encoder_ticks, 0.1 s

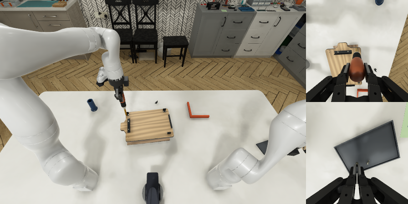R joints -51 36 26 120 -31 31 93, 191 -684 805, 0 0 -100, -13 -99 0, 2. L joints 37 13 15 100 -4 67 -114, 413 165 1030, 1 -1 -100, 100 5 1, 34. Camera -84 -1 1581, 63 -1 -77, -1 -100 0
1466,2456,2349,3411,1696,2401,3102,2,2470,2193,2220,3181,2006,2814,754,34

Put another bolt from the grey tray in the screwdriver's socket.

1466,2455,2349,3411,1696,2401,3102,0,2470,2195,2220,3180,2008,2816,752,0
